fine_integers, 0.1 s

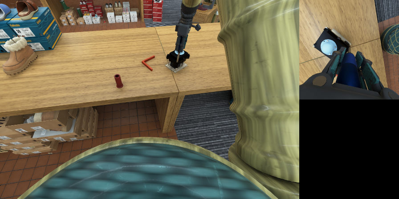R 874 -152 214, 2 1 -100, -91 41 -2, 31. Base. Camera 123 4 657, 59 3 -81, 6 -100 0
87433,-15183,21378,-17012,26148,-117,3126,0,0,0

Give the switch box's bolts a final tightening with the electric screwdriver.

87453,-15205,20835,-16980,26187,-74,0,-16,0,-1
